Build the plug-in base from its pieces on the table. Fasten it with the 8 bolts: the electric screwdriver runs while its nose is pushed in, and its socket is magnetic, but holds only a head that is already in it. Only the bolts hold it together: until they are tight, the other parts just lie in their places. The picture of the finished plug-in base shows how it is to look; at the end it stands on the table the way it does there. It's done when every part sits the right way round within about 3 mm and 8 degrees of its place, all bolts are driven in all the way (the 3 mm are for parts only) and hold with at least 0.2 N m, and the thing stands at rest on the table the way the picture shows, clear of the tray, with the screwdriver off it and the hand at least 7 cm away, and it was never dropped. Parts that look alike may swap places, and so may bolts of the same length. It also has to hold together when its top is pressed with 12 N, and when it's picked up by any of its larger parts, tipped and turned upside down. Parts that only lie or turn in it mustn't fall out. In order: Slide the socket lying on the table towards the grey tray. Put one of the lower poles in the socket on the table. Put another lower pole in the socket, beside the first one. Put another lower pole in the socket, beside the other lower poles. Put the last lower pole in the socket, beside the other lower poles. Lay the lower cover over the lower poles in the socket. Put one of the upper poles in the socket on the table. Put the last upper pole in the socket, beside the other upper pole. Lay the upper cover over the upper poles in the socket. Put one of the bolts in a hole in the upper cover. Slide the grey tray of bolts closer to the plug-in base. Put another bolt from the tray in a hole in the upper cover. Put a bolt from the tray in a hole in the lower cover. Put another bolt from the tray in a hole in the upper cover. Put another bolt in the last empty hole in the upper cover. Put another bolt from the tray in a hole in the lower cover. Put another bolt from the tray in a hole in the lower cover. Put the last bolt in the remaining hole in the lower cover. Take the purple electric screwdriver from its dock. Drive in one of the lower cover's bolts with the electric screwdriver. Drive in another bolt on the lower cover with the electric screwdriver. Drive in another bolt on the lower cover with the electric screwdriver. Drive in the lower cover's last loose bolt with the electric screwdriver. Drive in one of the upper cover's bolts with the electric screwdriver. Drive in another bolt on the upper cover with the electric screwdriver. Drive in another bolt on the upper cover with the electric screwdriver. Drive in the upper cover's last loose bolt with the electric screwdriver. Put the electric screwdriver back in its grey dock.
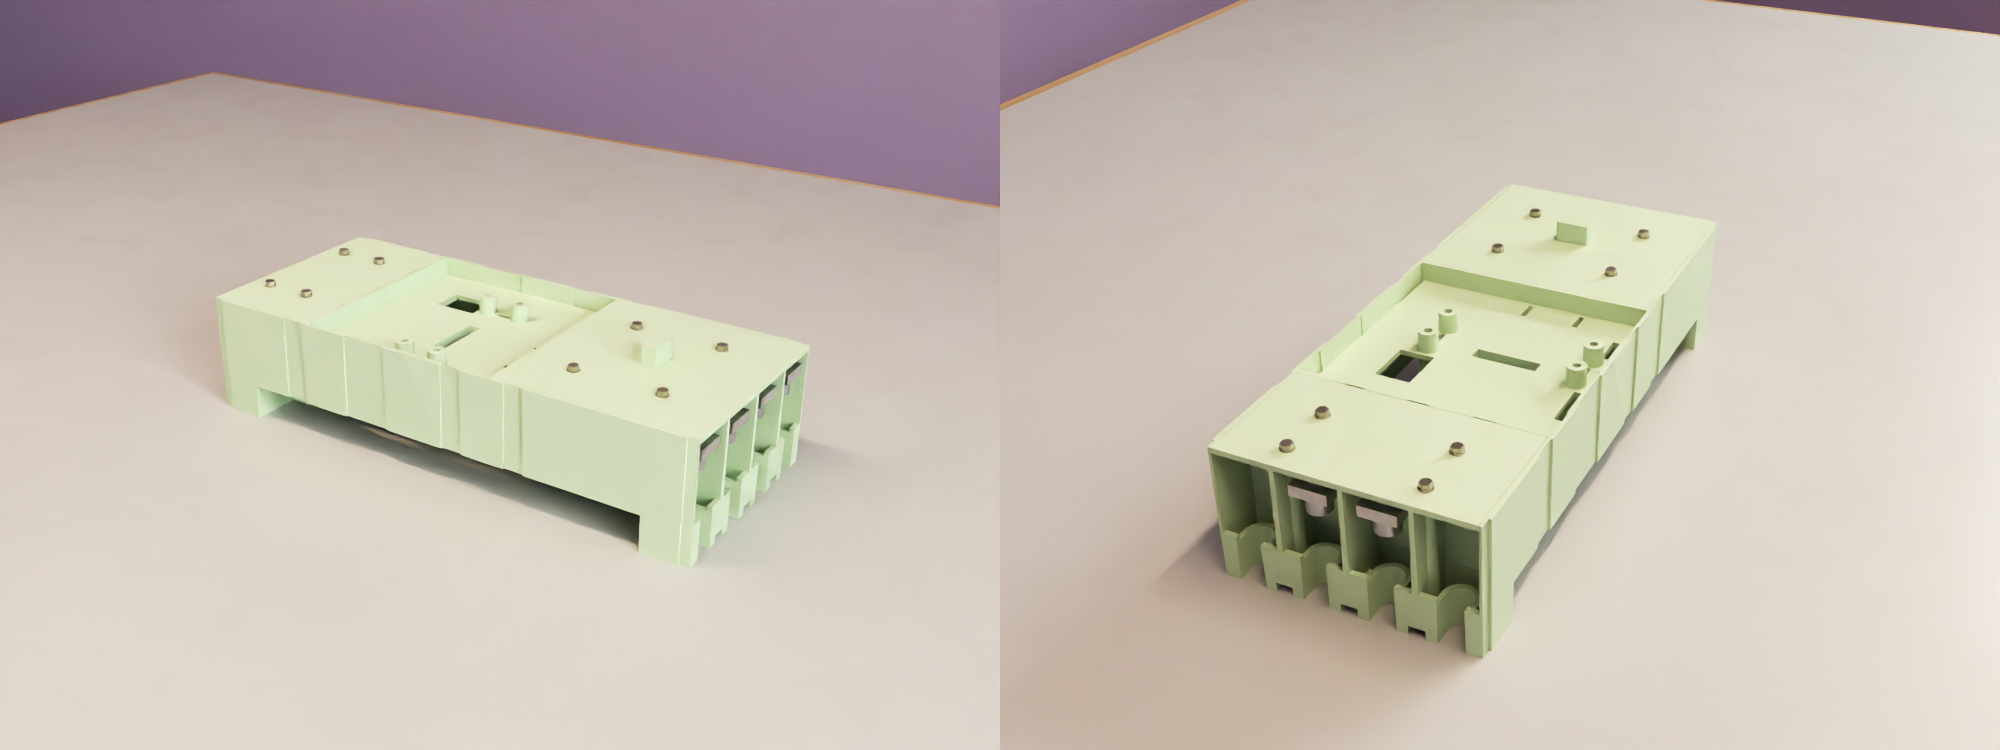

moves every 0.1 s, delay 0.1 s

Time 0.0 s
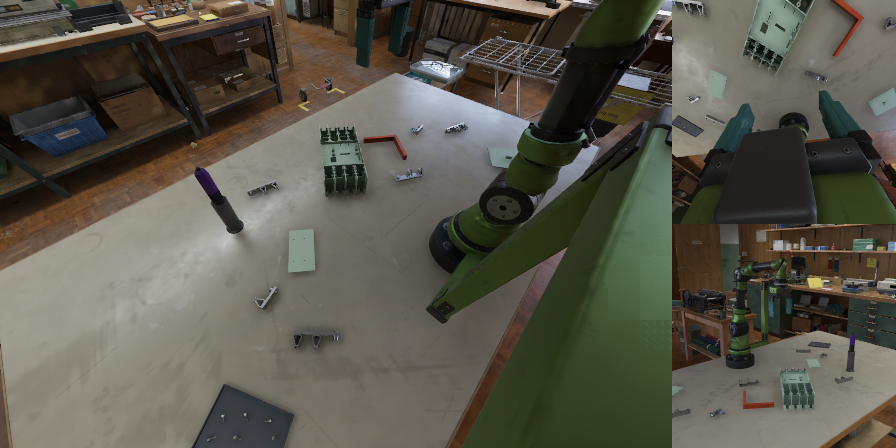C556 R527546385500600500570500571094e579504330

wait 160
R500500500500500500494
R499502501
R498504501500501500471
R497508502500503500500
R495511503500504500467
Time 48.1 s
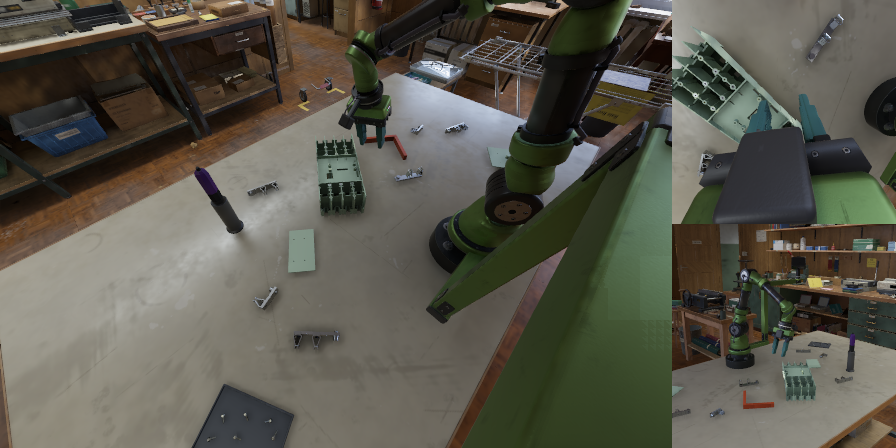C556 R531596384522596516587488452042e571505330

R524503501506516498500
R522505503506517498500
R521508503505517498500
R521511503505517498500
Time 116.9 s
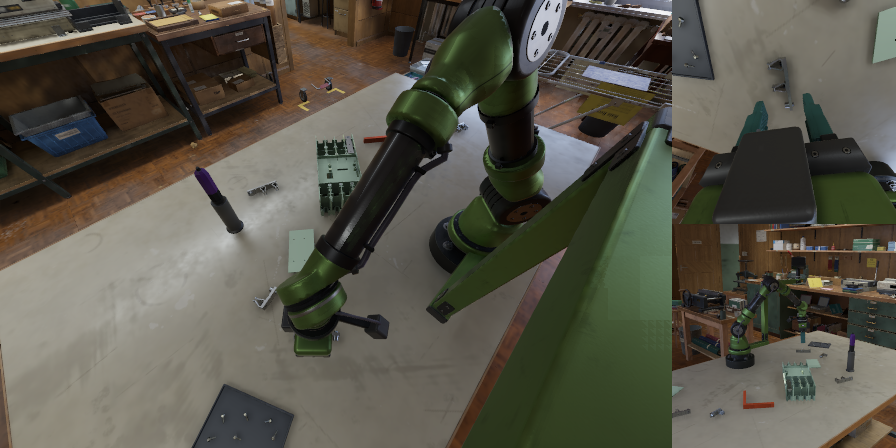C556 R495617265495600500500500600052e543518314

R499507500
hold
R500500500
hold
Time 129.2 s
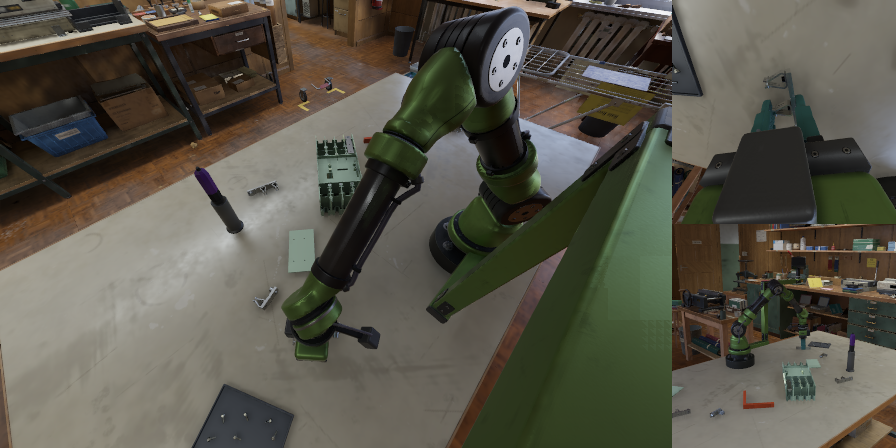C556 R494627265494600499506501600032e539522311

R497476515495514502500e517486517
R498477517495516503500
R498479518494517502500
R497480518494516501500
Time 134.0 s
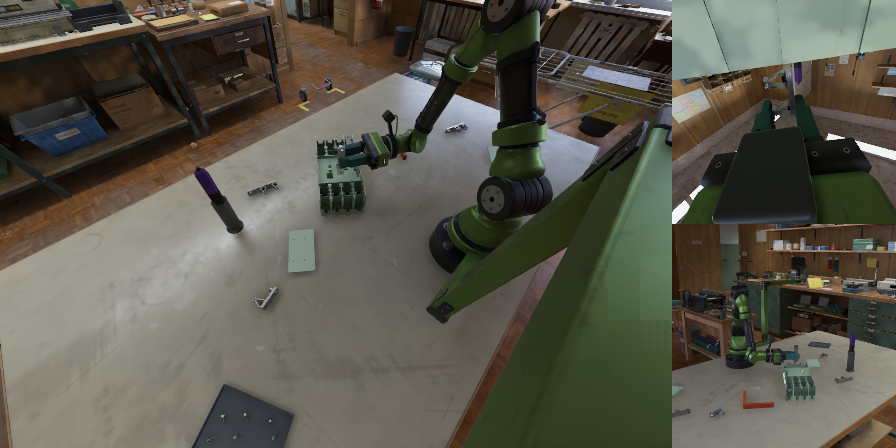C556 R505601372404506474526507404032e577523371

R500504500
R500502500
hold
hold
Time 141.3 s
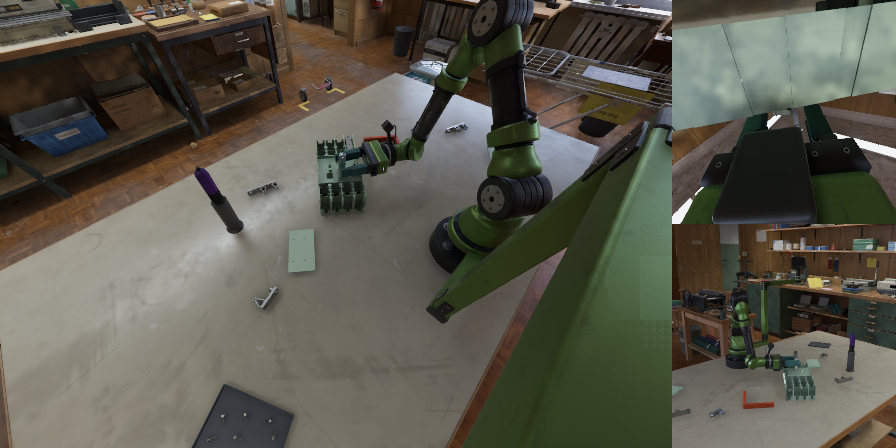C556 R506607373404505474526506404052e576529377

R515498504
R519498506500499500489
R517494506501499498500
R510488504502498496467
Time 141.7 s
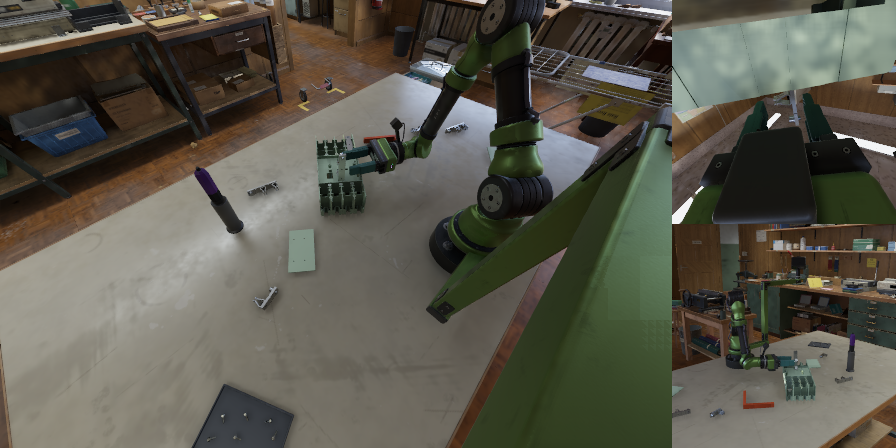C556 R513606376404506474527506404052e580528377

R503482501504497494500
R497477500506496492461
R494474499507495490500
R492472499507494489500
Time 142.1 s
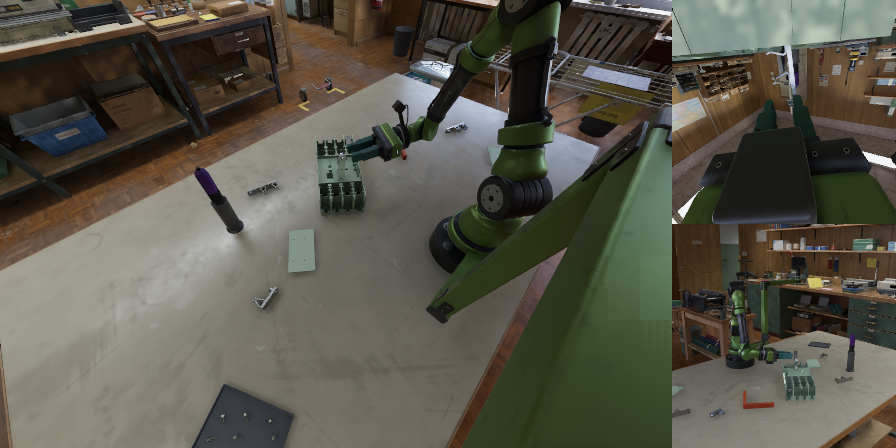C556 R514598376406518470532510406019e580518366

R491472499508493488500
R491474499509492487500
R492476499509491488500
R492477499509491488500
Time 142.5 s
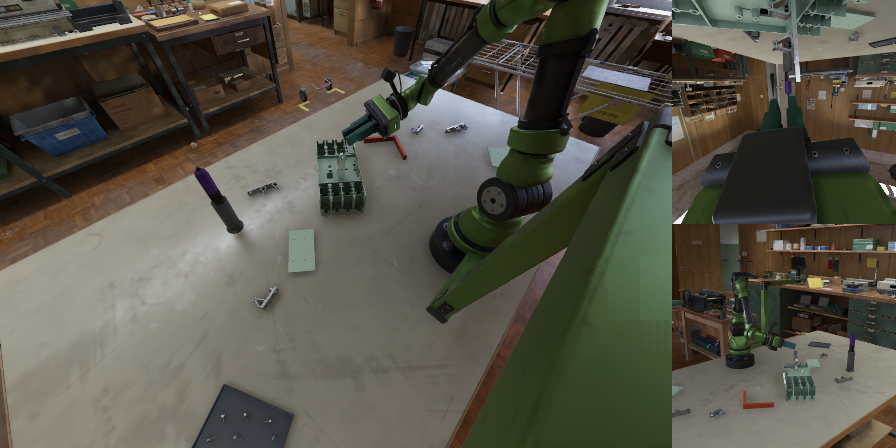C556 R510586376415539464545515412013e580508348

R492478499509491489500
R492479498510491489500
R492480498510491490500
R493482498511491490500
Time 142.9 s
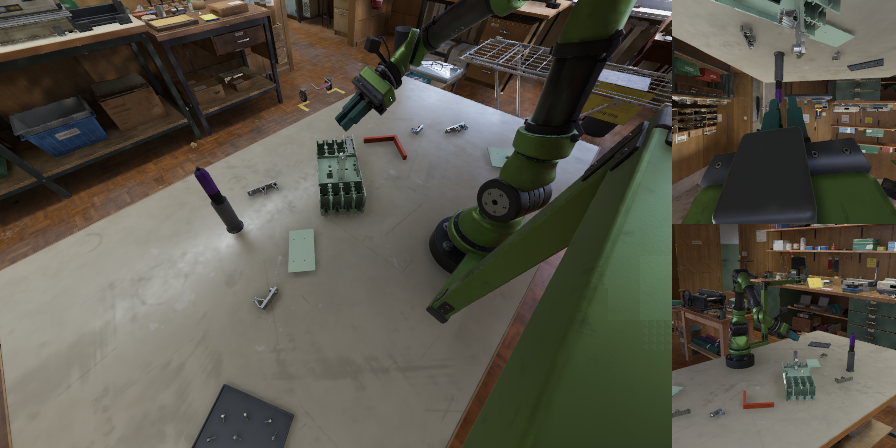C556 R506576375429558460559518421013e580505339

R494484497512491490500
R494486497512491491500
R495488497513491492500
R496491496513491492500
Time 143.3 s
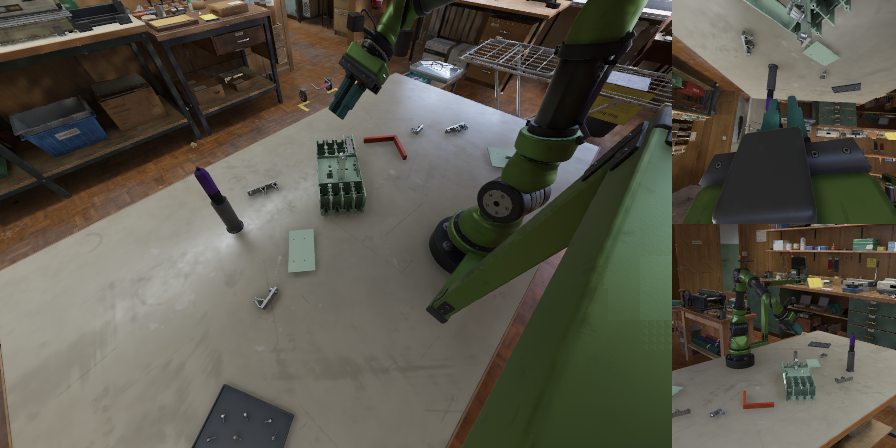C556 R504569374444574463572522434013e580505335

R496494496514492493500
R497495496515493494500
R498497497515493495500
R498499497515493495500
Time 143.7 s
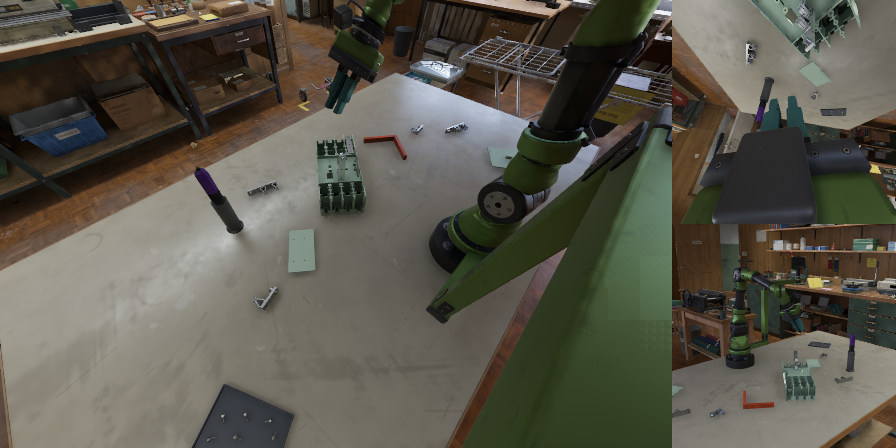C556 R502567372456586475582527449013e580504332

R499500496516494496500
R500501496516494496500
R501503496516494496500
R501504496517495496500
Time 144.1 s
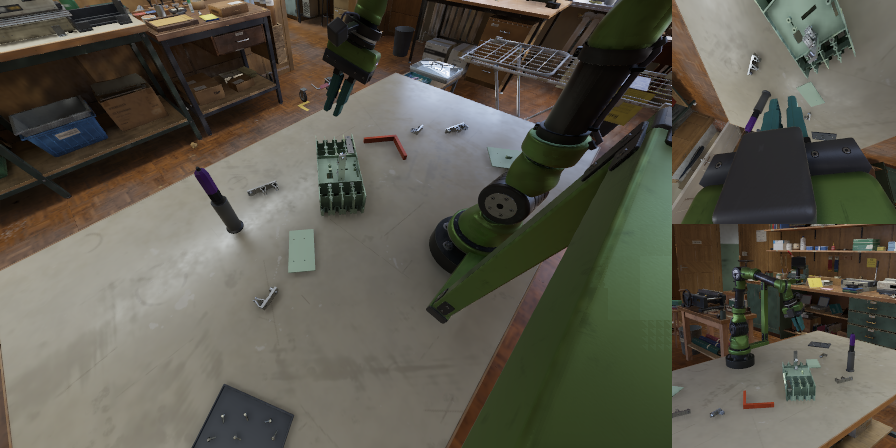C556 R502567371464593493588531464013e582503327

R502505497517496497500
R502506497517496497500
R502506497517496497500
R502507497518496498500
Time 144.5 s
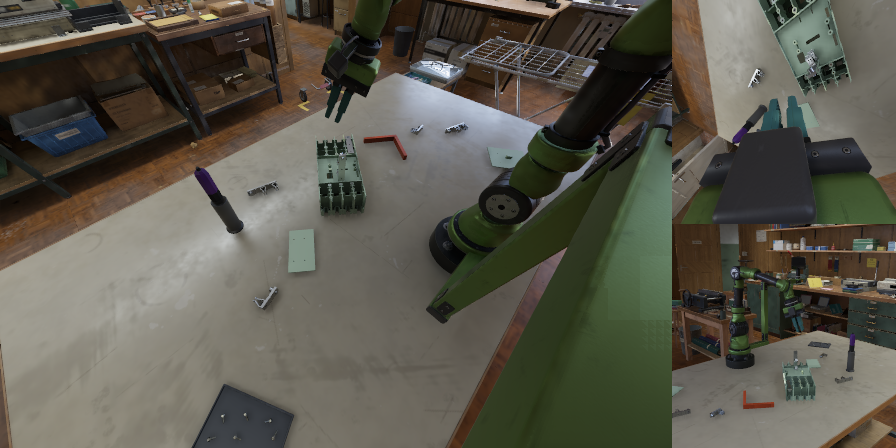C556 R503569369468594515591535479013e586503321

R502508497518496498500
R502508497517496497500
R502507497517497498500
R503508497518497498500
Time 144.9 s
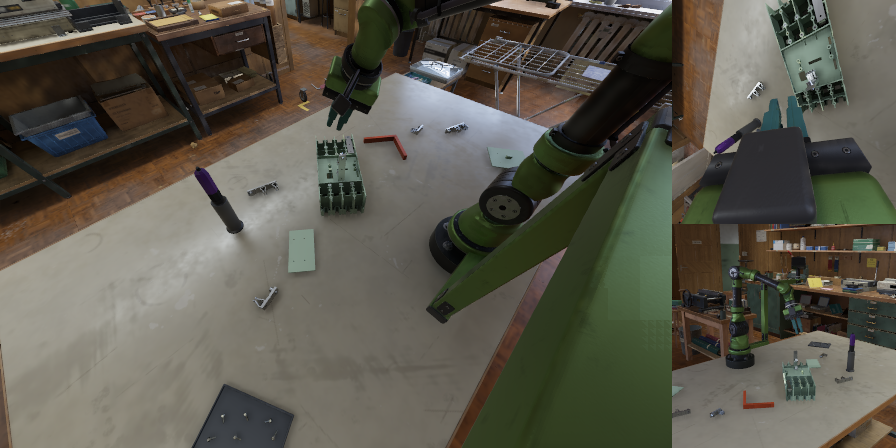C556 R503573368470587538593535494013e589503316

R503509497518497498500
R503509497518498498500
R504509497518499498500
R504510496518498498500
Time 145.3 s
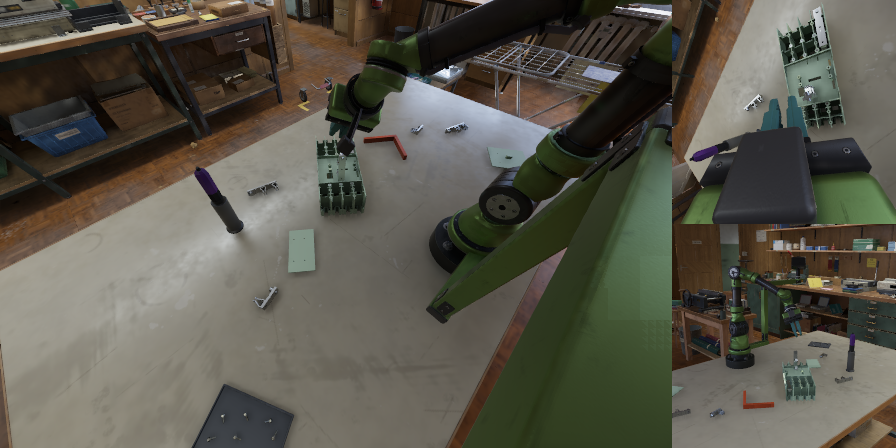C556 R505576367470575559594532507013e591503313

R504511496518498498500
R505510497518499498500
R505510497518499498500
R504510497518499498500
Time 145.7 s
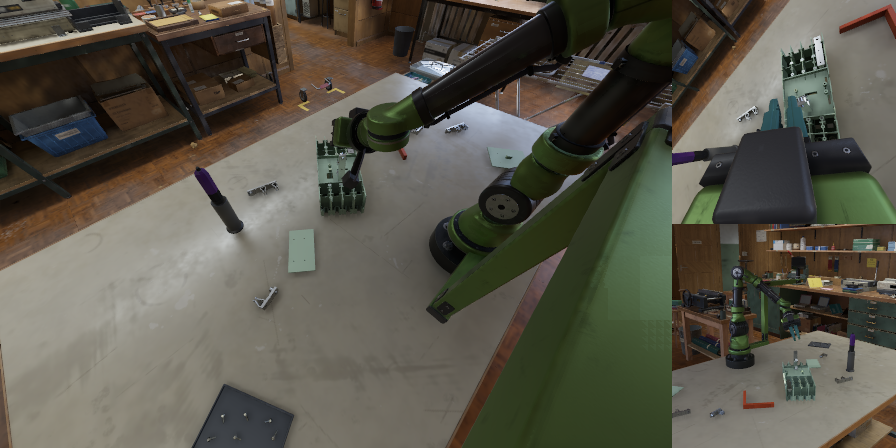C556 R507581365471557577595526517013e587503314

R503510496518499498500
R503511496518499498500
R503511496518500498500
R504512496518500498500
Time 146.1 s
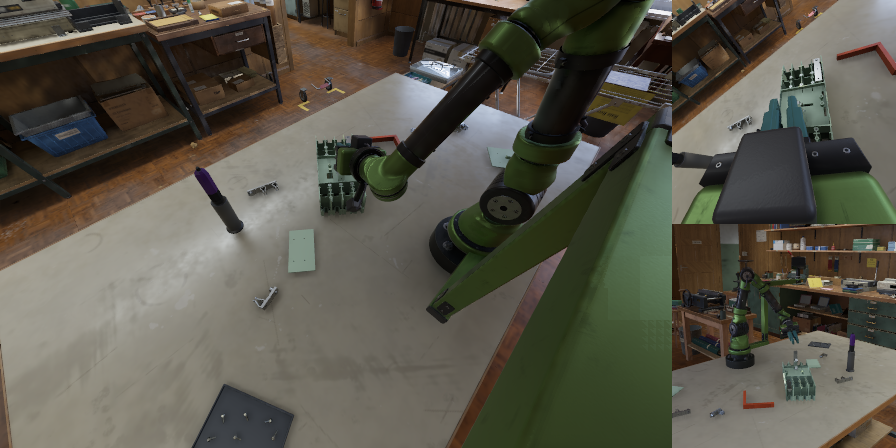C556 R509586363471536589596517524013e574504327

R504513495518500498500
R505515495519501498500
R505517494518501498500
R504517495517501498500
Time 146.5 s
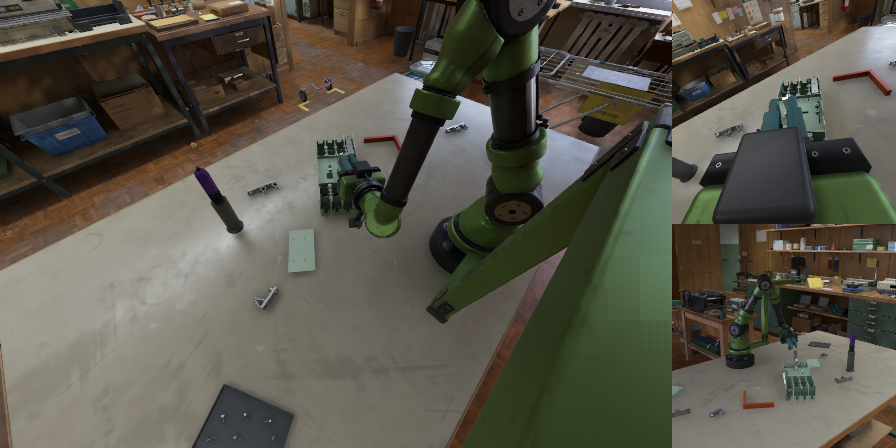C556 R511593361472511595596506527013e550514332

R502513500514501499500
R500509505509500500500e478518484
R499504507504500500500
R498501508
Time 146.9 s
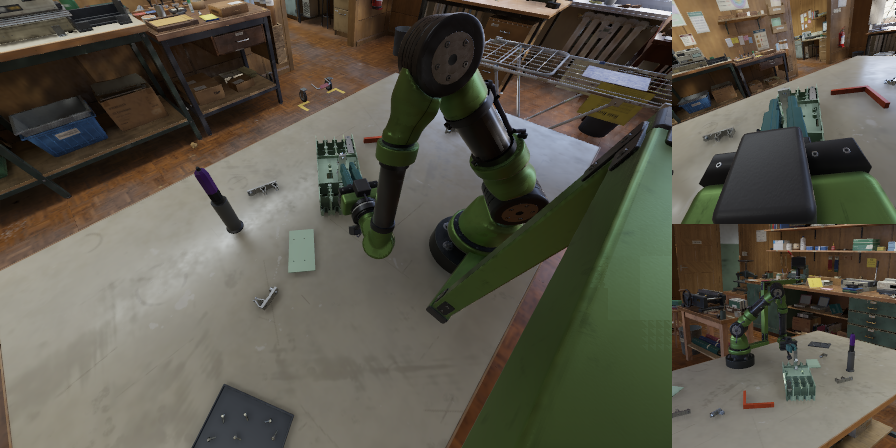C556 R511598361473494596596500527013e534525325

hold
R500500502500500500500
hold
hold
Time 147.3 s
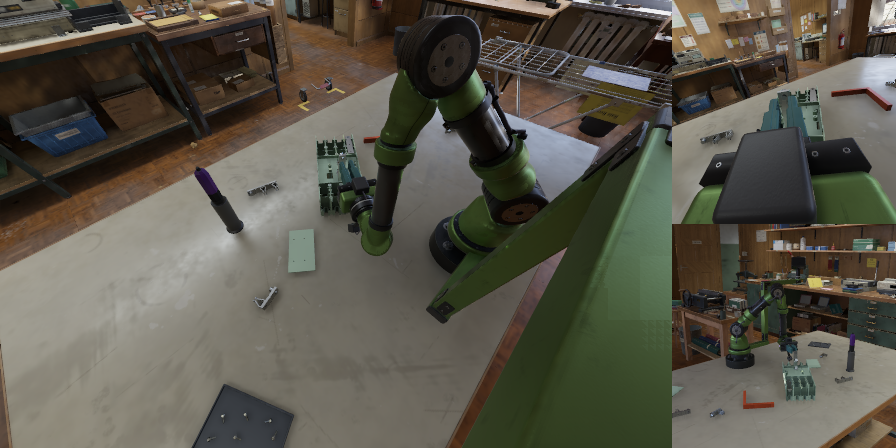C556 R511598363473494596596500527013e534526325

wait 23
R499499501e501498496
R498499504
R497499507499500499500e504496499
R497498511499501499500
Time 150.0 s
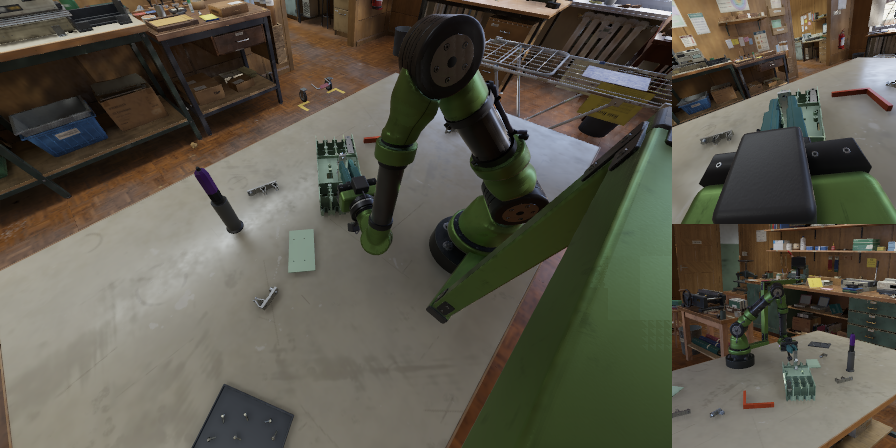C556 R510598364473494596596500527013e534525324

R497498510499501500500
R497499508
R498499506499500500500
R499500505
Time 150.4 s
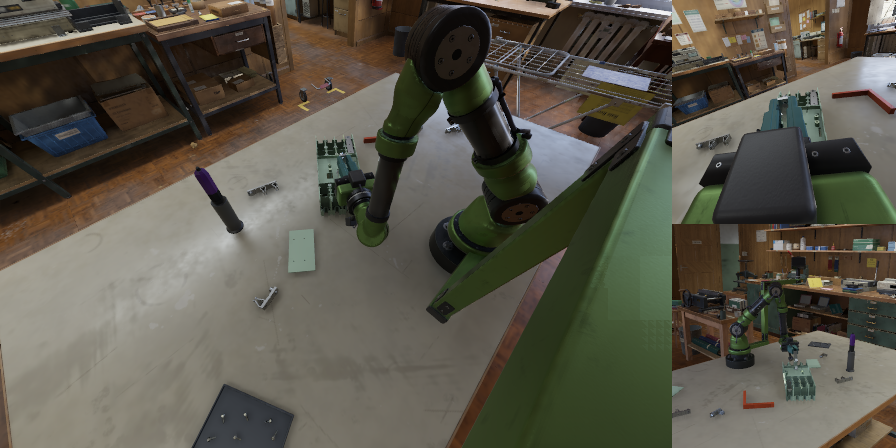C556 R509597368474495596597500526013e536524326

R500500503
hold
R500500501
R500500500500500500496
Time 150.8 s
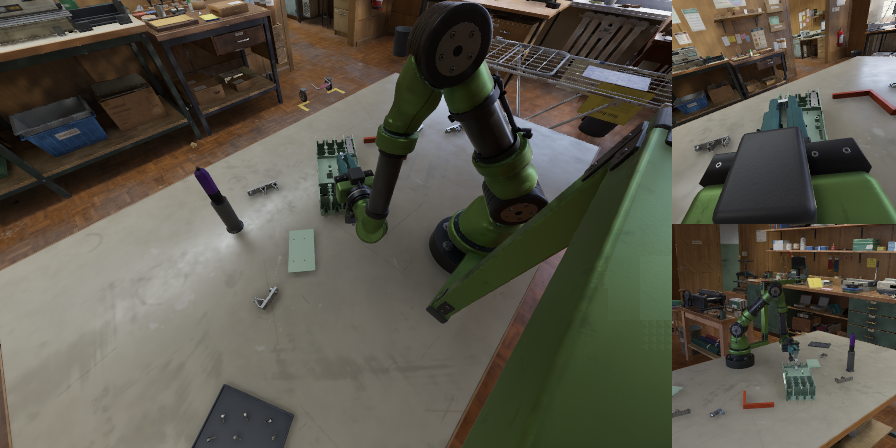C556 R509597370474496596597500526013e536523327

R500500500
hold
R500500500500500500505
R500500500500500500493
hold
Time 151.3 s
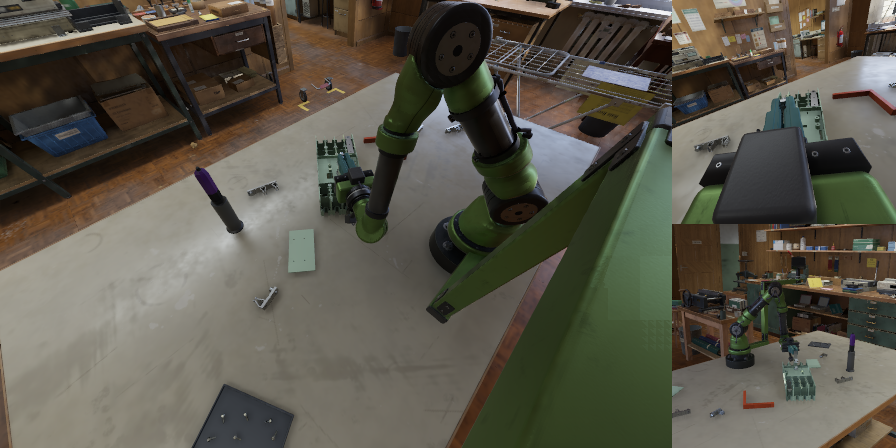C556 R509597370474496596597500526008e536524327

hold
hold
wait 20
R500499500
R500495500
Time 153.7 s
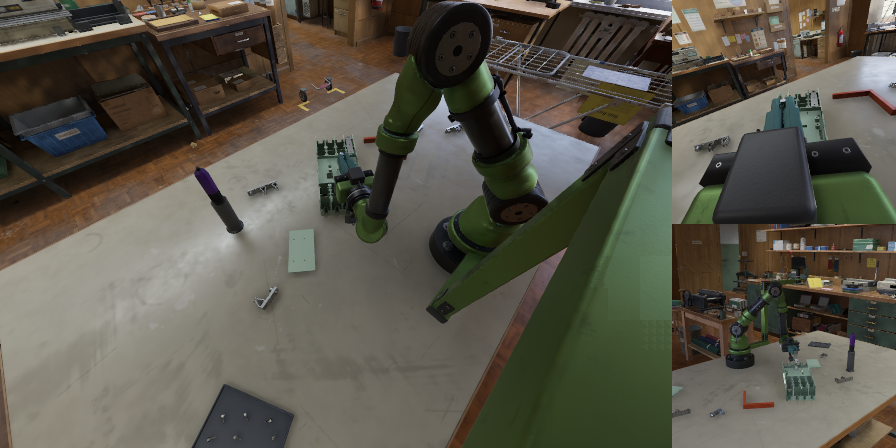C556 R509597370474496596597500526007e536524327

R500489500499500500500
R500481503497500500500
R500475508494500499500
R498472514490500498500
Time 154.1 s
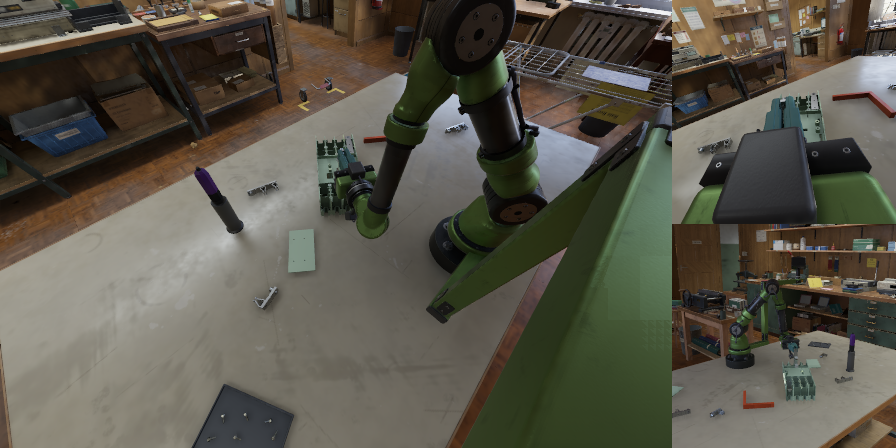C556 R509592370474498596597501526007e542519328

R496472519487500498500
R496474521485500498500
R496478521484500497500
R496482521483500497500
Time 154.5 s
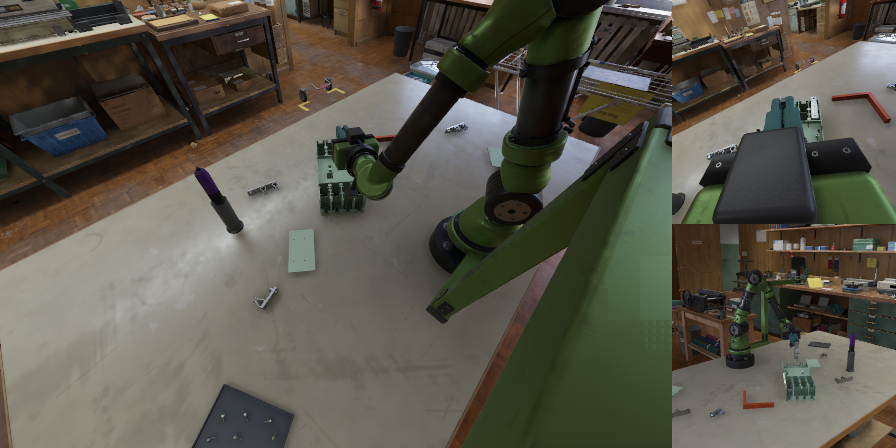C556 R507580378474517595597502525007e566506328

R497484521483501498500
R498487520484501498500
R498490519484500497500
R498494519484500497500
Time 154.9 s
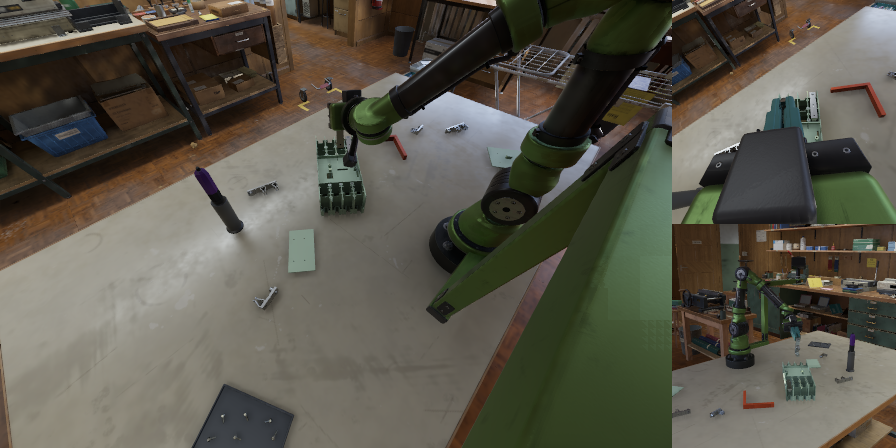C556 R506574387477542588597505523007e580503323

R498497519484501498500
R498499520484501497500
R499501520484501497500
R500505520484501497500
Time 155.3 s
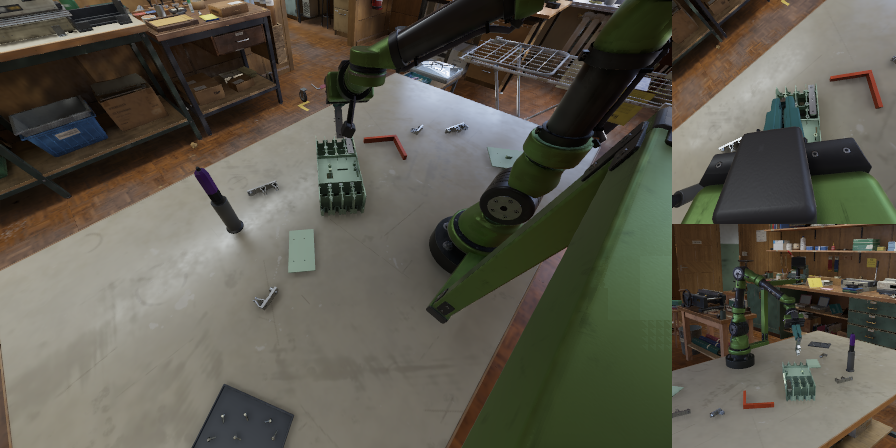C556 R505572396480563575598506521007e581503324

R500507520484501497500
R500510520484501497500
R500512519483501497500
R500515519483501497500
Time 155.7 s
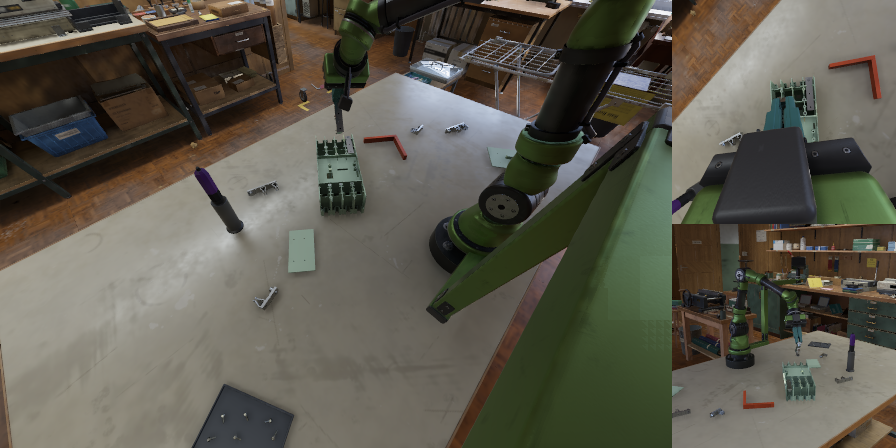C556 R505575405484580558598507518007e576504332

R501518519484501497500
R502521519485502496500
R502523520484502496500
R502526520484502496500
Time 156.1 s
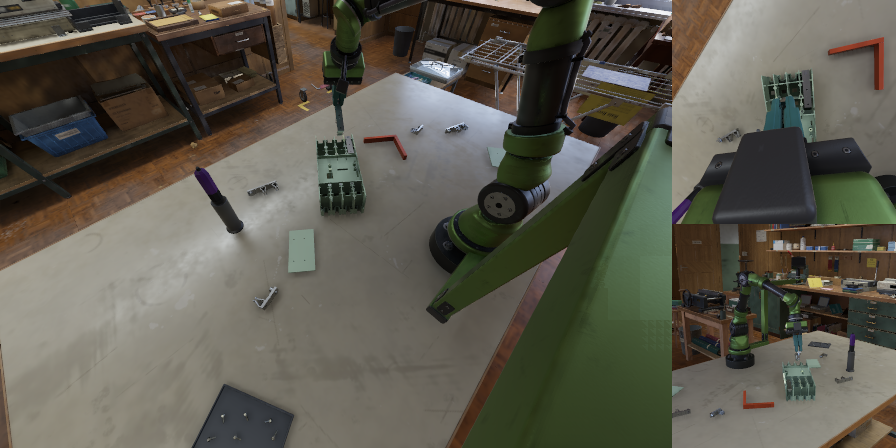C556 R505582413490593536599505514007e570509345

R502529519484501496500
R503533518485501496500
R504534517486502497500
R502532512489501498500
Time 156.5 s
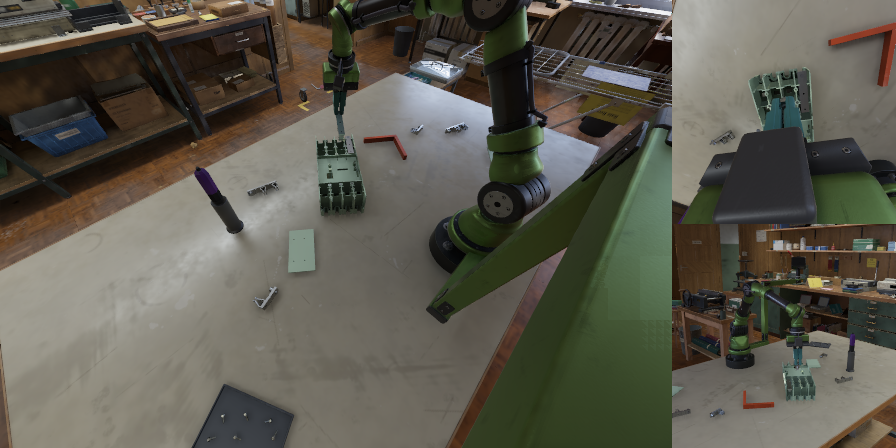C556 R506595422497599512599502510007e562520362

R501526508493500498500
R500518504497500499500
R500510501499500500500
R500504500
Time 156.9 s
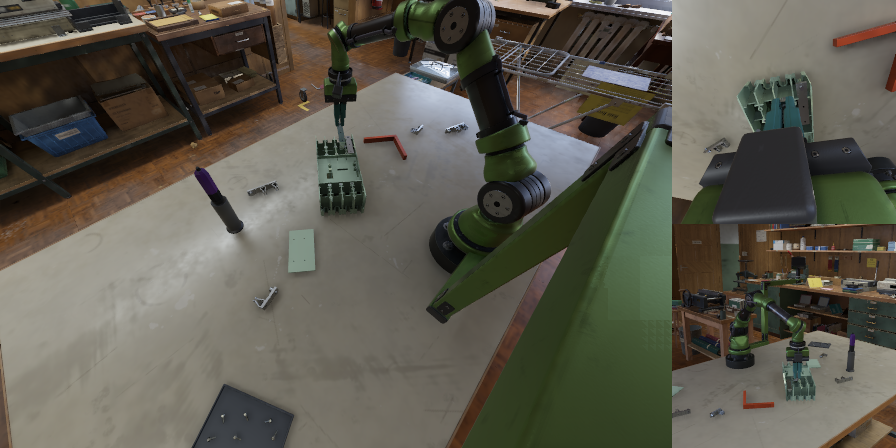C556 R507607425500600501600500509007e559530370

hold
hold
hold
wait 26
R500501500499500500500
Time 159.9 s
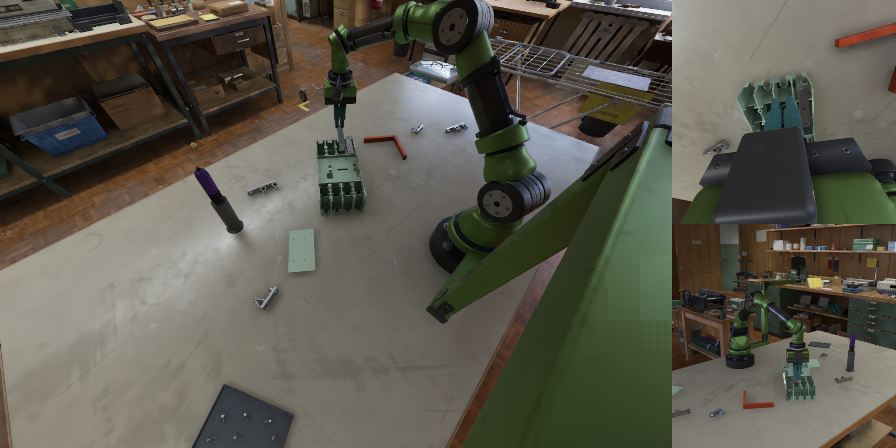C556 R507608425499600500600501509007e559530371

R500503499
R499505499499501499500
R499506499
R499506500
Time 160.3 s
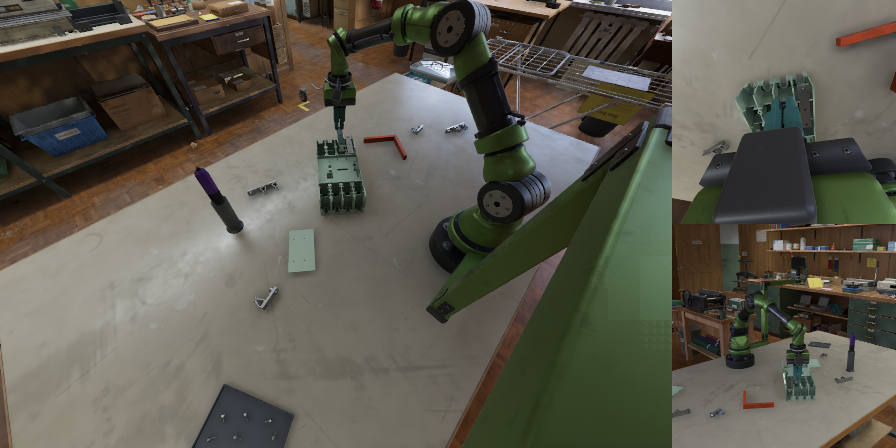C556 R507610425500600499600500509007e558531371

R500506500
R500505500
R500505500499500500500
R500506500
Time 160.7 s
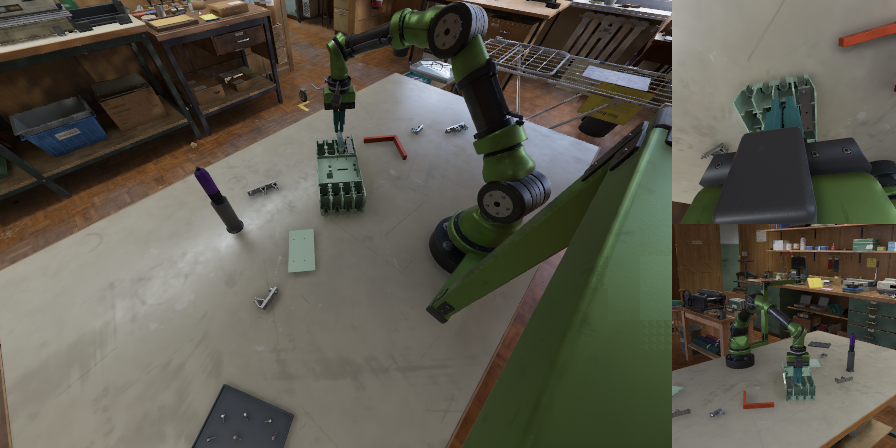C556 R507612425500600499600500508007e558532372

R500506500
R500505499
R500505499
R500504500
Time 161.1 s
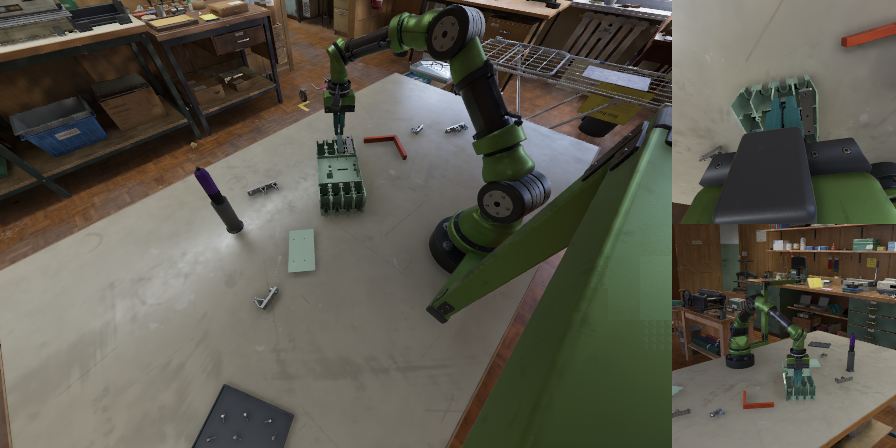C556 R507615425500600498600500508007e557533372

R500503500
R500503500
R500503500
hold
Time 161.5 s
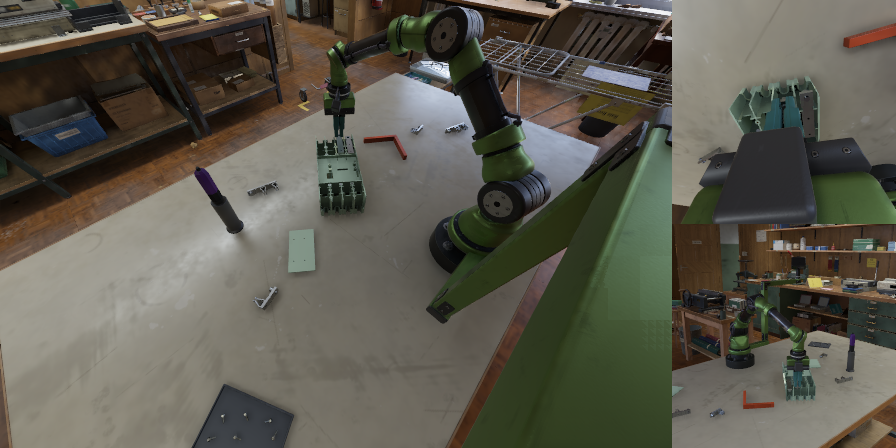C556 R507616425500600499600500508007e557533373

R499500499500499500500
hold
hold
R500499498
R501500498499501500500
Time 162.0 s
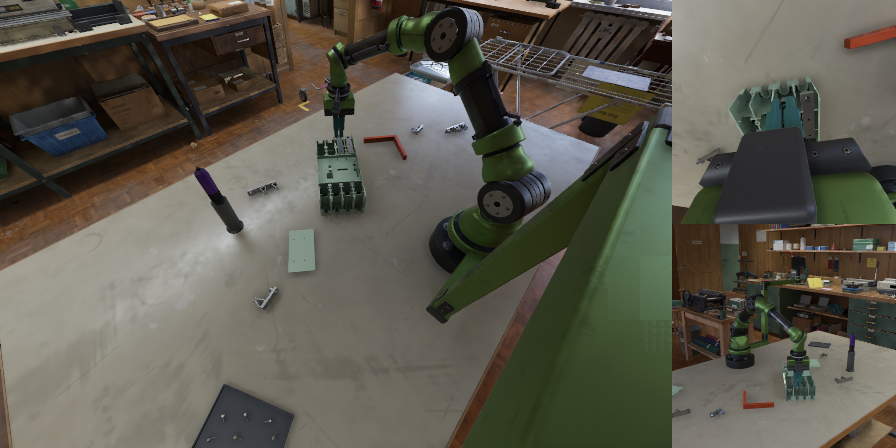C556 R507617425500600499600500509007e557533373

R501500499499502500500
hold
R499500500
hold
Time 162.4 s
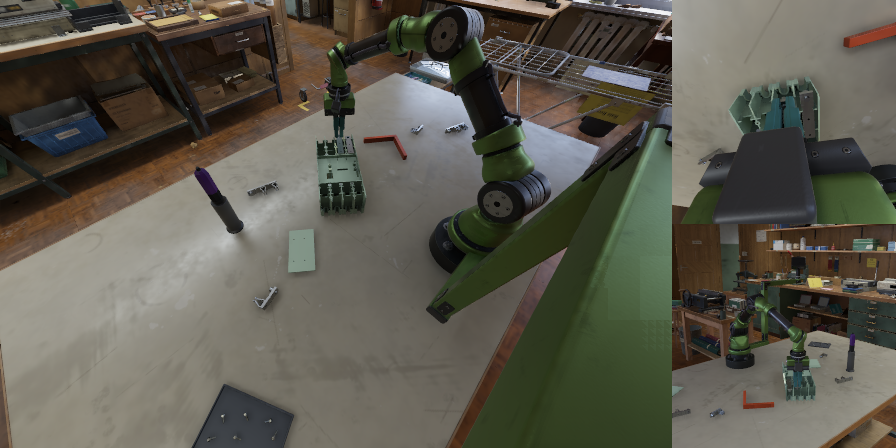C556 R507617425500600499600500508007e557533373

R498500500
R498500499500499501500
hold
R499499498
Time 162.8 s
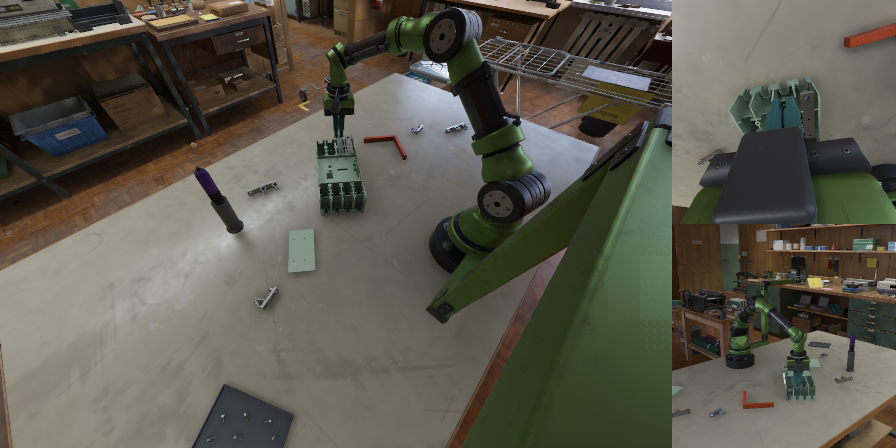C556 R506617425500600499600500508007e557533373

R500499498
hold
R500501499
R500503500
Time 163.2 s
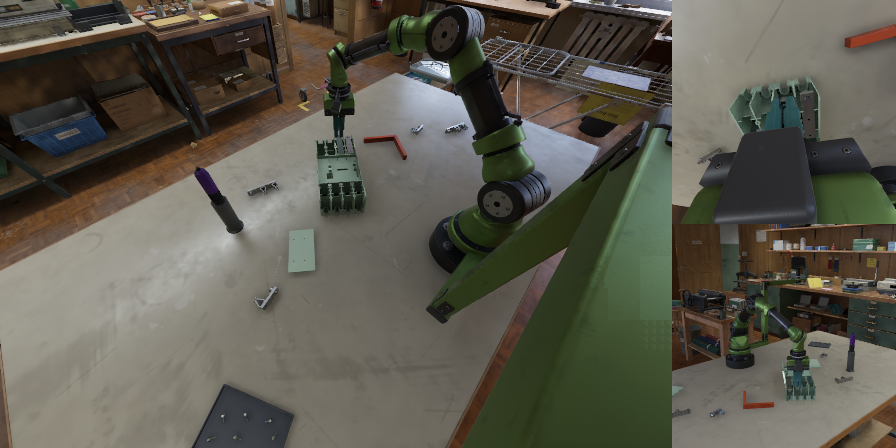C556 R506617425500600499600500509007e557533372

R500504500
R500504500
R500504500
R501504500
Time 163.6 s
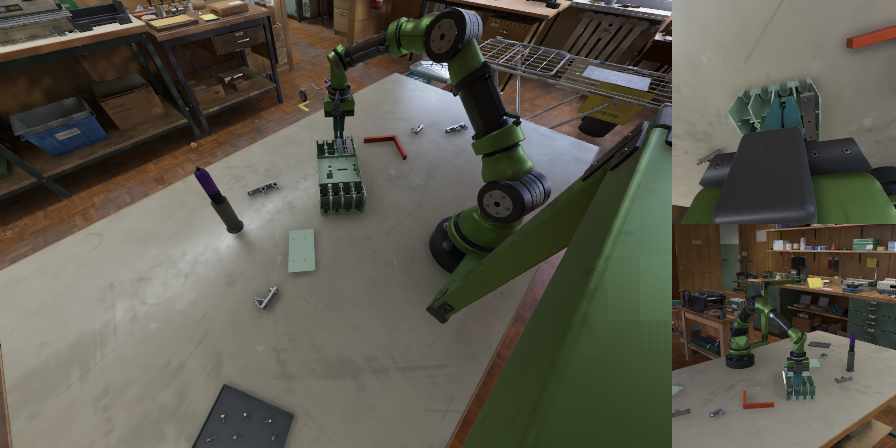C556 R506618425500600498600500509007e557534373

R500504500
R500503500
R500503500
hold
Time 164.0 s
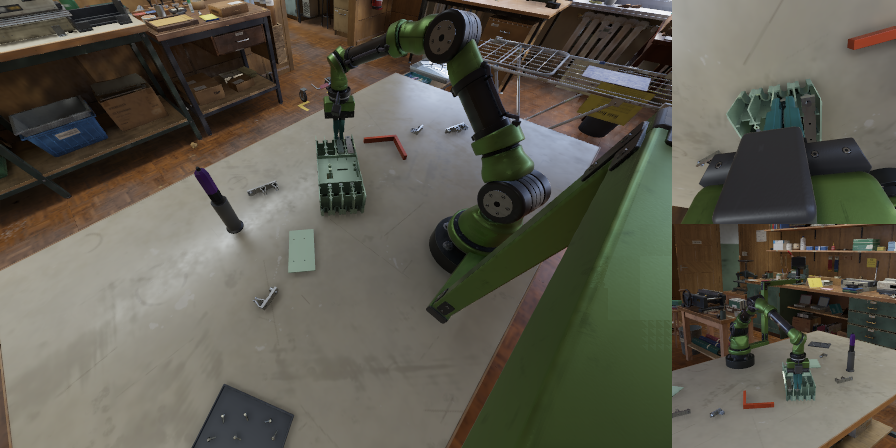C556 R506619425500600499600500509007e557534373

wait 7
R500503499500500500515
R500503499500500500503
hold
R500500499
R500497499
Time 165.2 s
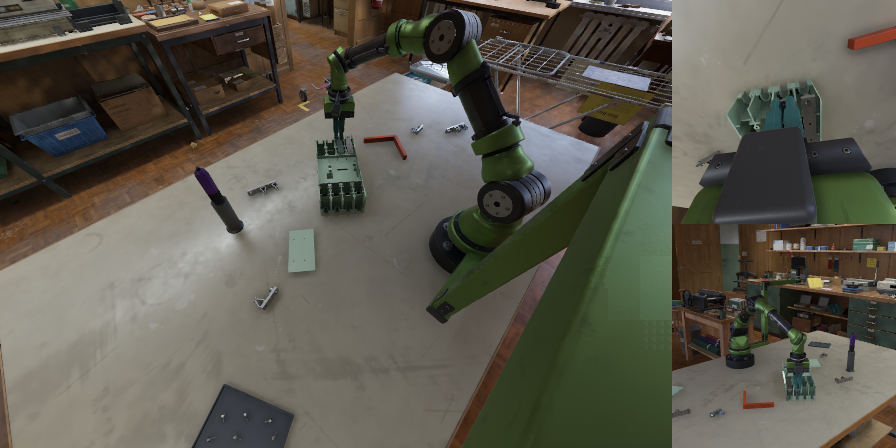C556 R506619425500600499600500509011e557534373

R500490499
R500481500
R500480501
R500485500
